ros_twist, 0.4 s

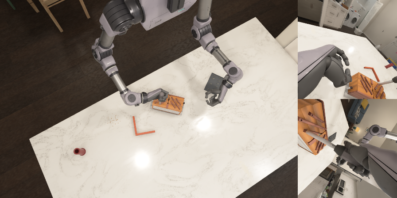R 358 -142 253, 85 48 -23, -50 86 -5, 0, tips 63 97 78, 21 35 78, 5 30 63, -10 29 61, -28 41 72. L 444 68 203, -36 -81 -46, -93 29 22, 1, tips 15 -35 109, 22 -58 110, 5 -44 74, -11 -40 66, -27 -38 59. Base. Camera 572 -395 1358, -25 14 -96, 51 86 0

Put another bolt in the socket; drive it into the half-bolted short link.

right_twist: {linear: {x: 0.000, y: 0.000, z: 0.000}, angular: {x: 0.00, y: 0.00, z: 0.00}}
right_gripper: {position: 0.000}
right_thumb: {thumb_x: 0.000, thumb_y: 0.000, thumb_z: 0.000}
right_index: {index_x: 0.000, index_y: 0.000, index_z: 0.000}
right_middle: {middle_x: 0.000, middle_y: 0.000, middle_z: 0.000}
right_ring: {ring_x: 0.000, ring_y: 0.000, ring_z: 0.000}
right_little: {little_x: 0.000, little_y: 0.000, little_z: 0.000}
left_twist: {linear: {x: 0.000, y: 0.000, z: 0.000}, angular: {x: 0.00, y: 0.00, z: 0.00}}
left_gripper: {position: 0.001}
left_thumb: {thumb_x: 0.000, thumb_y: 0.000, thumb_z: 0.000}
left_index: {index_x: 0.000, index_y: 0.000, index_z: 0.000}
left_middle: {middle_x: 0.000, middle_y: 0.000, middle_z: 0.000}
left_ring: {ring_x: 0.000, ring_y: 0.000, ring_z: 0.000}
left_little: {little_x: 0.000, little_y: 0.000, little_z: 0.000}
cmd_vel: {linear: {x: 0.000, y: 0.000}, angular: {z: 0.000}}
